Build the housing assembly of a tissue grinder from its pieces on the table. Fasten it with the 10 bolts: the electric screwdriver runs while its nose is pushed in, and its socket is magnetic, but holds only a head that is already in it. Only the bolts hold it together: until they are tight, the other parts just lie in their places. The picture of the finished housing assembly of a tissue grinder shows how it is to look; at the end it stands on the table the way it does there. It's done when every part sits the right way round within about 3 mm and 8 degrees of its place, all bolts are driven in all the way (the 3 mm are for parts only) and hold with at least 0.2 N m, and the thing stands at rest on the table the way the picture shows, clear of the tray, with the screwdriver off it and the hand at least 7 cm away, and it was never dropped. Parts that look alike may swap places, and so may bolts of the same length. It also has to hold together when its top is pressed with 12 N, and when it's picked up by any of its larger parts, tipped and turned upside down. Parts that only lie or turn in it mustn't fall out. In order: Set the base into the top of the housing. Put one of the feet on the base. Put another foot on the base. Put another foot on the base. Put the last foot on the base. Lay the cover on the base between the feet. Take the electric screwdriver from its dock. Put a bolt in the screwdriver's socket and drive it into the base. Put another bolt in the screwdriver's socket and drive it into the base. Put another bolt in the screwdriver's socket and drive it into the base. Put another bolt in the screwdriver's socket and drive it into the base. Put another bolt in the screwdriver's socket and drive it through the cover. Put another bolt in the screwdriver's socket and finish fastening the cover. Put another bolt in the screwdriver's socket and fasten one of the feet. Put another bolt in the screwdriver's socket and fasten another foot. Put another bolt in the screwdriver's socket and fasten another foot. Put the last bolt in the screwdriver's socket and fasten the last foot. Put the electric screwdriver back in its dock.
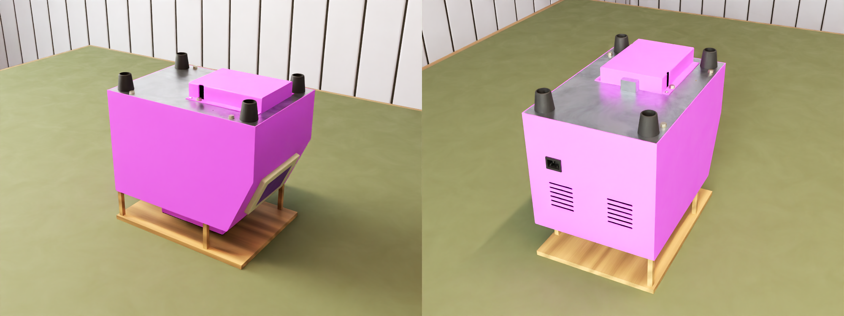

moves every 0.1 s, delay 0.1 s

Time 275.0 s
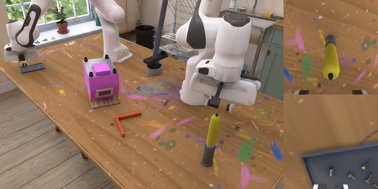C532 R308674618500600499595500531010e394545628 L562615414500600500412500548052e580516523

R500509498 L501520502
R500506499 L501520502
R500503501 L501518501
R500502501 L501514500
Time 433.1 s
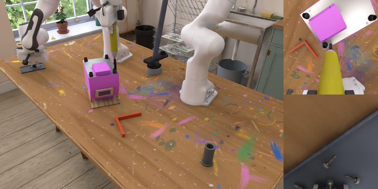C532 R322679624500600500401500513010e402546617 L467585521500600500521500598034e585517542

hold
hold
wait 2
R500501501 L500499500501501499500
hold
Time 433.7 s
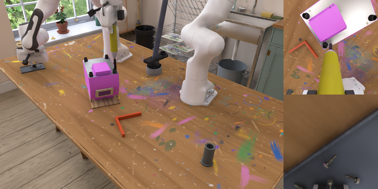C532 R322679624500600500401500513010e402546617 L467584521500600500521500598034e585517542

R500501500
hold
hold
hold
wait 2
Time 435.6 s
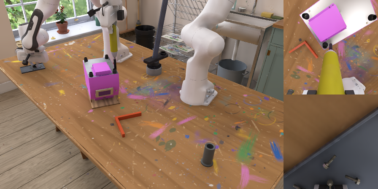C532 R322679624500600500401500514008e402546616 L467584521501600500522500597034e585517541

L501504501
L501505500
L501504500
hold
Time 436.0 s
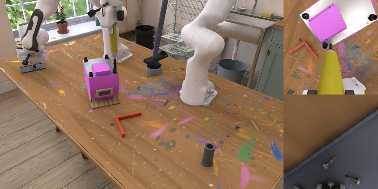C532 R322679624500600500401500514002e402546616 L467585521501600500522500597034e585517541

L501504500
hold
hold
L501504500
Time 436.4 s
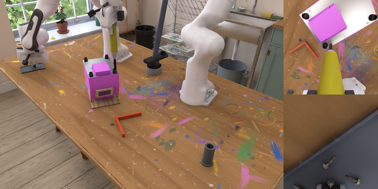C532 R322679624500600500401500514002e402546616 L467585521501600500522500597034e585517541

hold
R501498500
R501494500
R501488500 L501504500
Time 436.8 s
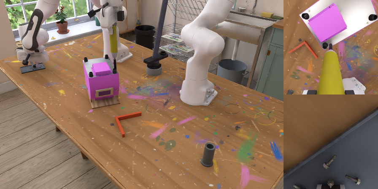C532 R322679624500600500401500514002e402546617 L467585521501600500522500597034e585517541

R502482499499499500500e511489503
R504476496498499499500 L501504500
R509475488495497497500
R515476480491495494500 L501504501
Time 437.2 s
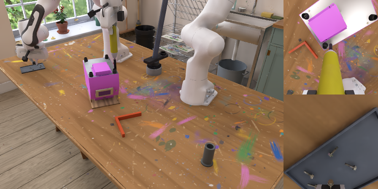C532 R323671623500600499401500513002e407541618 L467586521501600500522500597034e585517541

R523477470487493492500
R530476462484492492500 L500504500
R534476459482491491500
R534478458481491491500
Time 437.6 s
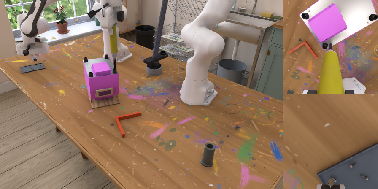C532 R332661611510598481401511502002e412532627 L467586521501600500522500597034e584517541

R534479459480491492500
R535478459479491492500
R535477460479491493500
R534477459479492493500
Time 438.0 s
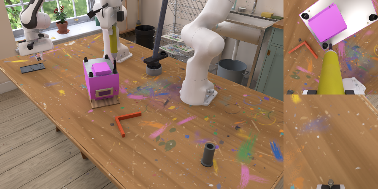C532 R347652593525587457403520484002e418526634 L467586521501600500522500597034e584517541

R534478459479493494500 L501504500
R535478459478493494500
R535477459477493494500 L501504501
R532475460477494495500 L500505500
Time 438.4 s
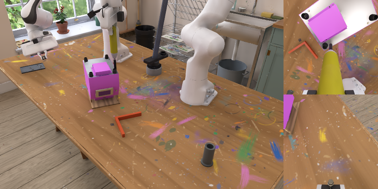C532 R361642576537568437408519467002e421523638 L467586521501600500522500597034e584517541

R532476460478495496500
R532477459477496496500 L501504500
R533478460477496496500
R531478462478497496500 L501504500
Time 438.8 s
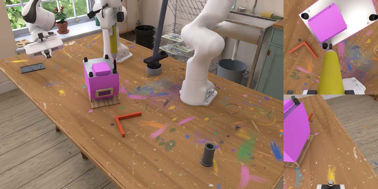C532 R375632558546542422412511454002e423523637 L467586521501600500522500597034e584517541

R526481468482498497500 L501505500
R520486476486499498500
R512492486491500498500
R506497494496500499500
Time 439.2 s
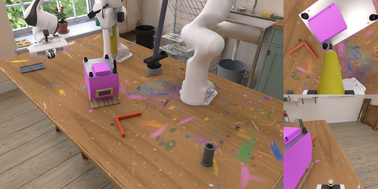C532 R386624545550519415414501449002e423523635 L467587521501600500522500597034e584517541

R501499498
hold
hold
hold
